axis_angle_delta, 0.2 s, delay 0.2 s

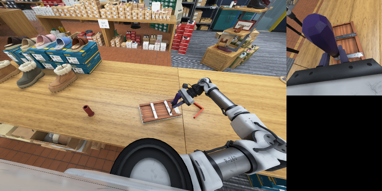R 651 -135 150, -29 68 -68, 92 39 1, 27. Base. Head 9 50. Camera 246 12 694, 64 10 -77, 16 -99 0

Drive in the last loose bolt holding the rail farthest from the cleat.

position: 0.0 0.0 0.0; rotation: -0.82 -0.57 -0.06 0.2; gripper: 0.0
base: 0.0 0.0 0.0
